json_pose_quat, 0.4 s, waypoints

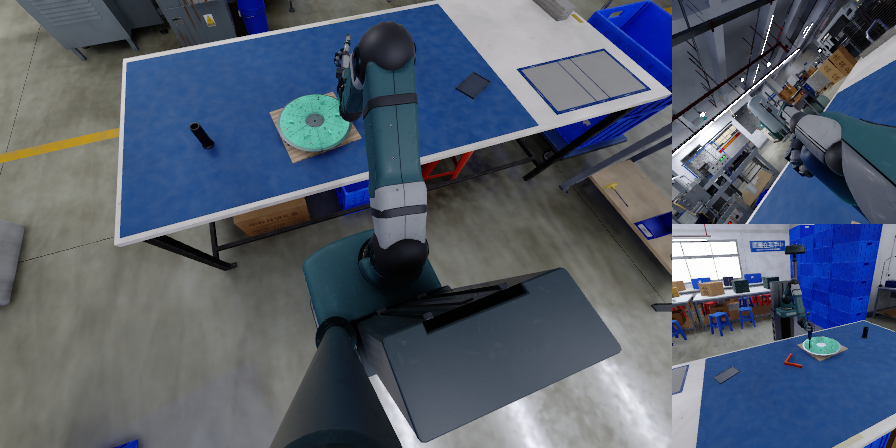R 785 -96 220, 89 45 3, 45 -89 4, 0, tips 66 95 79, 22 42 76, 5 42 77. Base. Camera -7 155 733, 34 -12 -93, -33 -95 0
{"arm": {"position": [0.785, -0.096, 0.220], "rotation": [0.151, -0.674, -0.175, -0.702], "gripper": 0.000, "thumb": [0.066, 0.095, 0.079], "index": [0.022, 0.042, 0.076], "middle": [0.005, 0.042, 0.077]}, "base": [0.000, 0.000, 0.000]}

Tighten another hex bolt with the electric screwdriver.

{"arm": {"position": [0.783, -0.097, 0.230], "rotation": [0.152, -0.670, -0.175, -0.705], "thumb": [0.063, 0.096, 0.080], "index": [0.022, 0.043, 0.070], "middle": [0.005, 0.043, 0.071]}}
